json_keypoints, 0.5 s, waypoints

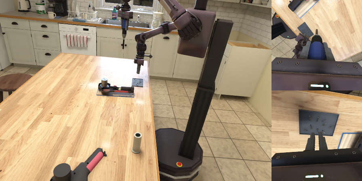R 438 -73 94, -1 10 -99, -52 85 9, 9. L 558 -8 447, -1 -1 -100, 94 -34 0, 32. Base. Camera -16 1325 725, 27 -83 -48, -93 -36 9
{"right": {"points": [438.7, -85.1, 213.8, 445.3, -85.0, 93.0, 429.9, -60.1, 95.8]}, "left": {"points": [558.2, -6.1, 566.8, 582.1, -16.6, 446.8, 533.1, 1.1, 446.8]}, "base": [0.0, 0.0, 0.000]}

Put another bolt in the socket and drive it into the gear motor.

{"right": {"points": [413.7, -70.4, 163.8, 415.4, -86.6, 43.9, 411.9, -54.4, 43.8]}, "left": {"points": [557.7, -5.8, 567.7, 566.5, -10.9, 447.7, 547.7, -4.1, 447.7]}, "base": [0.1, -0.1, 0.000]}
